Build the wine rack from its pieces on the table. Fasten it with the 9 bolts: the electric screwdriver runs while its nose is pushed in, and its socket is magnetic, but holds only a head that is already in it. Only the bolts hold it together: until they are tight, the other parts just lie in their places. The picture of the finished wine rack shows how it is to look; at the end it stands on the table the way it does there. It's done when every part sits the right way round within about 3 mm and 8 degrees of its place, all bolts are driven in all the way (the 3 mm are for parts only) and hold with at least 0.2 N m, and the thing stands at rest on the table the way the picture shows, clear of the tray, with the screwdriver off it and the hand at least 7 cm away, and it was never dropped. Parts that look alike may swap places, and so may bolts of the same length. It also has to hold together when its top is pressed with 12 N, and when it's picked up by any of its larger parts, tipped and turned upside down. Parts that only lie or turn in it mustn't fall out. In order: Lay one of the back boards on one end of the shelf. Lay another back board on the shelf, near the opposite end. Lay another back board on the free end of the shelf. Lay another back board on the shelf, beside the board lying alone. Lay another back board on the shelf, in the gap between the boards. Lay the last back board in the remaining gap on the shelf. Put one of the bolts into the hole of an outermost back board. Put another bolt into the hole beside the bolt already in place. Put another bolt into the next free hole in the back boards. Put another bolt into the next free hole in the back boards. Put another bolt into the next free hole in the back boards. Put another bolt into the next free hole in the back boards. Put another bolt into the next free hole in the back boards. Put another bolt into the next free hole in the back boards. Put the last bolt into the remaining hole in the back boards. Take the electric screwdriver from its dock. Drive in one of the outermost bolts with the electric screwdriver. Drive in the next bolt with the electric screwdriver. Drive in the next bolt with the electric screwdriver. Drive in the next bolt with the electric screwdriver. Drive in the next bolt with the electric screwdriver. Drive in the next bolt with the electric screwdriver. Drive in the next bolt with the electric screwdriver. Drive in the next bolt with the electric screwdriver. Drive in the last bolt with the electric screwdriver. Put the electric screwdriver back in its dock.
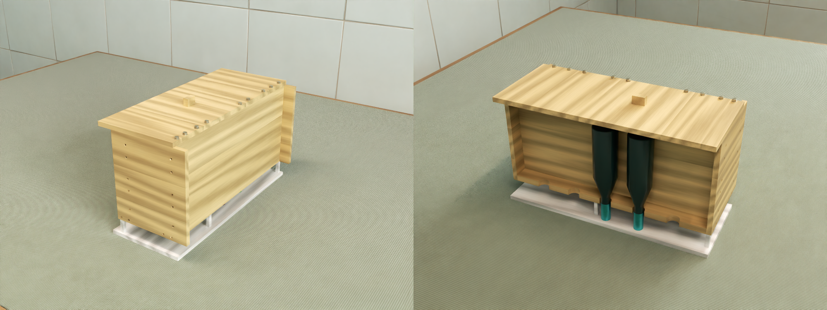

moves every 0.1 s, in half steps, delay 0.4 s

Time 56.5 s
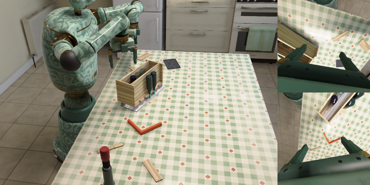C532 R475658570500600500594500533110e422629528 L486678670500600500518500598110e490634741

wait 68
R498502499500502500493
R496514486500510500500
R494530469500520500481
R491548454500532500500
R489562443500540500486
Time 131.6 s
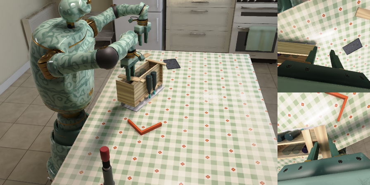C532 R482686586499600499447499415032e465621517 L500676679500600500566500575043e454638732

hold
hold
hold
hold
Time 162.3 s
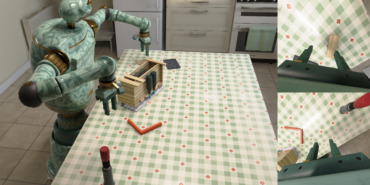C532 R464676498500600501443500418036e399632467 L502717728500600500457500590080e433643740

L498508509
hold
hold
hold
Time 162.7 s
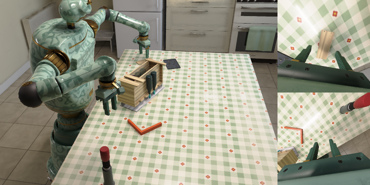C532 R464676498500600500443500418036e399632467 L501725737500600501448500586080e434643740

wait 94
L498504499500500500491
L497520498
L497534498497500500492
L497538498
L496536499
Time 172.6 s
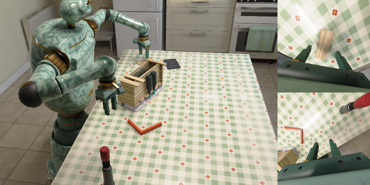C532 R464676498500600500443500418036e400632467 L501725737501600501448500585080e433643740

L497530500
L498522499
hold
L500502500
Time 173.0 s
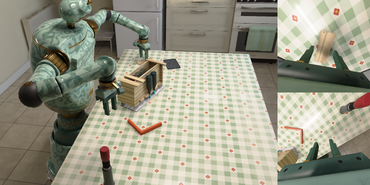C532 R464676498500600500443500418036e400632467 L500732737500600500448500585064e436645739

L500500500500500500483
hold
hold
hold
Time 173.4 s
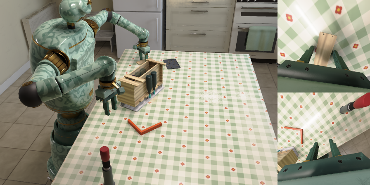C532 R464676498500600500443500418036e400632467 L500736737500600500448500585064e437645739

L499500502500500500497
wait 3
L500496500
L500476500
L500450497500502500500
L502432478500510500500
L504424457500520500500
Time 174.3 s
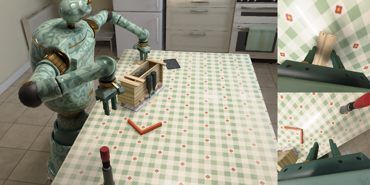C532 R464677498500600500443500418036e400632467 L500736737500600500448500585049e437645739

L507426439500526500500e489498501
Re500500500 L509430428500530500500
L508432422499530502500
L507432421499528502500
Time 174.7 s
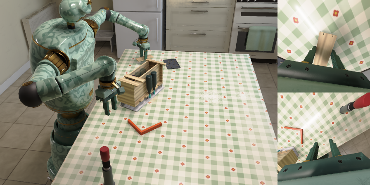C532 R464676498500600500443500418036e400632467 L501725734500600500453500588049e433642740

L508436422499528502500
L512434420499528502500
L511434419500530500500
L509434418500530500500
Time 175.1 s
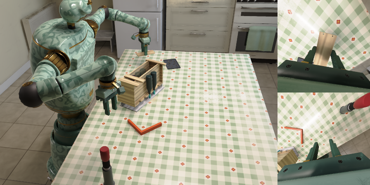C532 R464676498500600500443500418036e400632467 L502710718501600500472500596049e434642739

L508434419499528502500
L510440421499526502500e560498479
L510458413500526500500
L511474403500526500500
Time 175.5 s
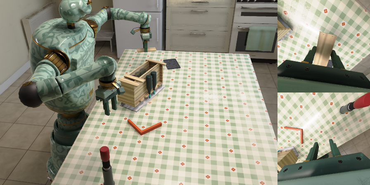C532 R464677498500600500443500418036e400632467 L504695701501600500493500600049e442643737

L511490399499528502500
L513496398499528502500e577498452
L513498398500528500500
L511498399498528499500
